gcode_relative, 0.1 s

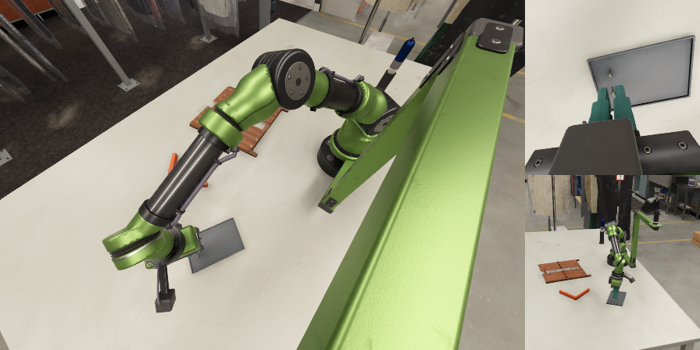R 189 517 49, 3 -4 -100, -51 -86 1, 10. Camera 19 448 528, 28 -38 -88, -80 -59 0

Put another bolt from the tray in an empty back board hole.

G91 G1 X0.0 Y0.0 Z0.0 A0.1 B-0.2 C-1.2 S9.8
